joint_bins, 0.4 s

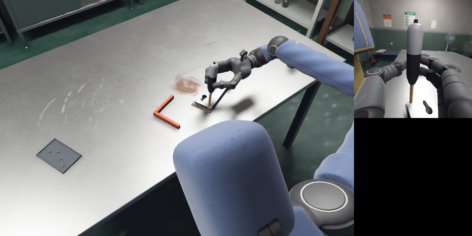R joints 68 70 -74 87 -44 79 129, 720 -394 167, -13 99 -2, 99 13 0, 26, tips 0 -25 176, 15 23 177, -15 24 177. Torso joints 533. Base. Camera -23 142 997, 58 -30 -76, -46 -89 0

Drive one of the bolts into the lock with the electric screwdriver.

128 127 128 127 128 128 128 19 128 128 128 128 128 128 128 128 128 128 128 128 128
